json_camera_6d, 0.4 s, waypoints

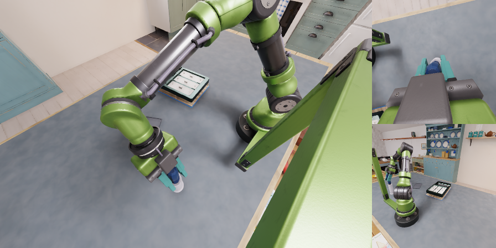R -26 140 344, 38 75 54, -66 63 -41, 34. Camera 533, 0 -55 -84
{"arm": {"position": [-0.026, 0.140, 0.344], "rotation": [0.646, 0.207, -0.735, -0.664, 0.626, -0.408], "gripper": 0.034}}

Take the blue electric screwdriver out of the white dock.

{"arm": {"position": [-0.026, 0.124, 0.322], "rotation": [0.645, 0.215, -0.733, -0.669, 0.622, -0.407], "gripper": 0.000}}
